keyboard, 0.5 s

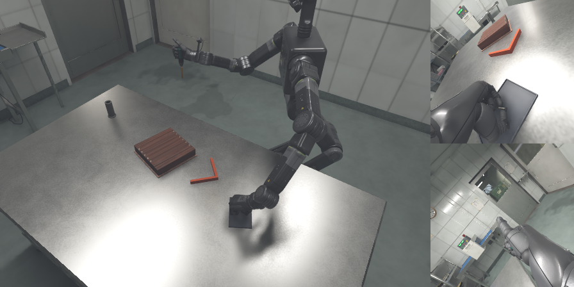R -260 742 1571, -98 3 -19, -19 1 98, 0, tips 66 95 80, 22 48 73, 5 45 72, -12 43 72, -29 46 73. L 109 1060 712, 0 100 0, 87 0 -49, 2, tips 18 -35 106, 18 -59 107, 6 -43 74, -10 -40 66, -21 -39 59. Base. Camera 1059, 0 68 73, 100 -1 0

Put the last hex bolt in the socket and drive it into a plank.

L> x2 thumb 0 -5 0 index 1 9 0
